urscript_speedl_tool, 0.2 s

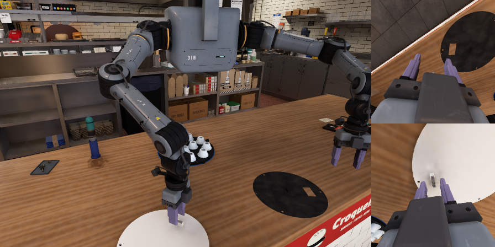R -29 554 556, 0 100 0, -47 0 -88, 36. L 584 448 700, -2 100 -7, -97 0 24, 62. Base. Camera 597, 0 38 92, 100 0 0

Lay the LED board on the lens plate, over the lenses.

speedl(in_tool([-0.001, -0.001, 0.046, 0.00, 0.00, 0.00]), a=5) # right
rq_move(158) # right
speedl(in_tool([0.000, 0.000, 0.000, 0.00, 0.00, 0.00]), a=5) # left
rq_move(88) # left
set_base([0.000, 0.000, 0.00])
